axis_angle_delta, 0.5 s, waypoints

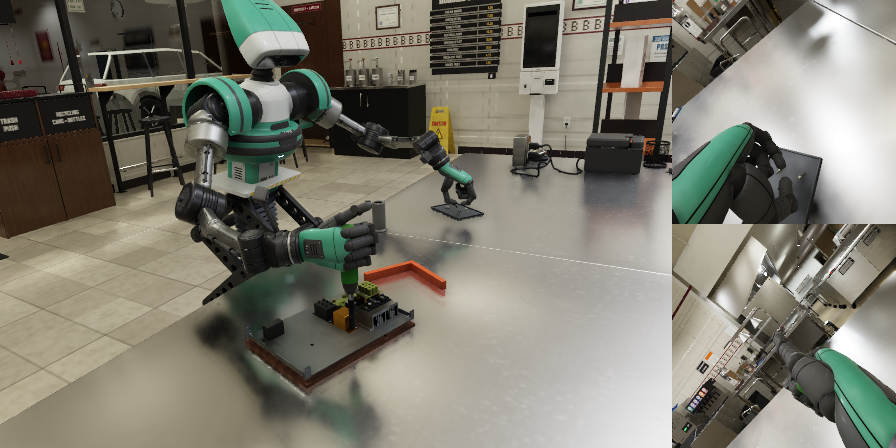R 658 -446 202, 50 87 5, 86 -50 10, 0, tips 66 95 80, 22 46 77, 5 44 76, -11 42 75, -29 45 75. L 589 240 30, 0 0 -100, -98 -18 0, 3, tips 17 -34 106, 18 -60 108, 6 -44 74, -10 -40 66, -21 -39 60. Base. Camera 1034 -1159 484, -51 80 -32, 85 52 -6

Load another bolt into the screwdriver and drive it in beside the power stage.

right position: -0.1 0.0 -0.1; rotation: 0.57 0.82 0.09 0.7; thumb: -0.2 0.1 0.0; index: 0.0 0.0 -0.3; middle: 0.0 0.1 -0.5; ring: 0.0 0.1 -0.3; little: 0.0 0.0 -0.1
left position: 0.0 0.0 0.0; gripper: 0.3; thumb: 0.0 0.0 0.0; index: 0.0 0.1 0.0; middle: 0.0 0.0 0.0; little: 0.0 0.0 0.0
base: 0.0 0.0 0.0
